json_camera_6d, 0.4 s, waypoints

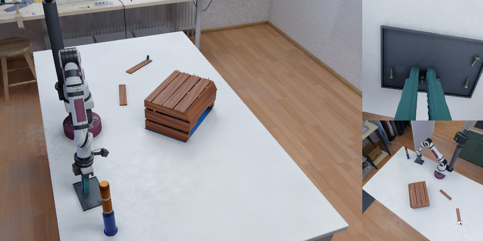R -364 265 1497, -10 82 57, 51 53 -68, 11. Camera 1144, 2 -79 -61
{"arm": {"position": [-0.364, 0.265, 1.497], "rotation": [0.853, -0.220, 0.473, 0.512, 0.530, -0.676], "gripper": 0.011}}

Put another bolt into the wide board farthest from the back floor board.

{"arm": {"position": [-0.365, 0.262, 1.495], "rotation": [0.853, -0.221, 0.474, 0.513, 0.530, -0.676], "gripper": 0.000}}
